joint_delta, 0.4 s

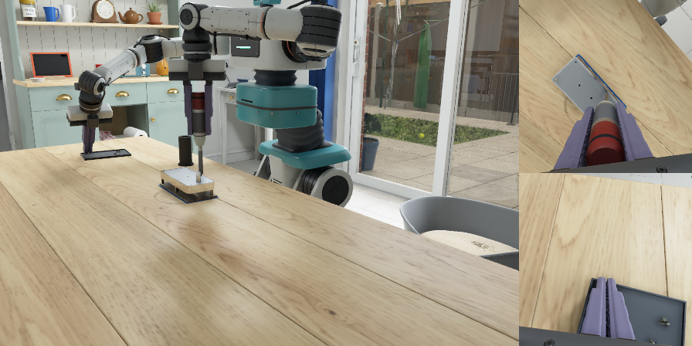R joints 86 25 -108 66 -109 89 -51, 581 -304 779, 6 -48 -87, -99 -13 0, 2. L joints 97 62 -89 120 -83 95 -58, 384 258 916, 0 0 -100, -89 45 0, 31. Torso joints 300. Base. Camera 763 1348 1112, -43 -87 -26, -90 44 0

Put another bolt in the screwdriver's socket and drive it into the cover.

R528531536529547514475499 L489501495502488490499469 B500500500
